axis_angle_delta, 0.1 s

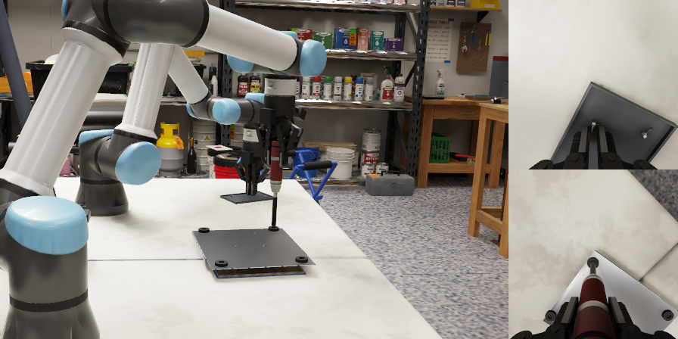R 506 132 213, 0 0 -100, 66 -75 0, 32. L 511 594 29, -3 -4 -100, 80 -61 -1, 8. Camera 232 -1391 485, 14 97 -19, 99 -13 4

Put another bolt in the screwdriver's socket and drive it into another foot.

right position: 0.0 0.0 0.1; gripper: 2.2
left gripper: 0.9
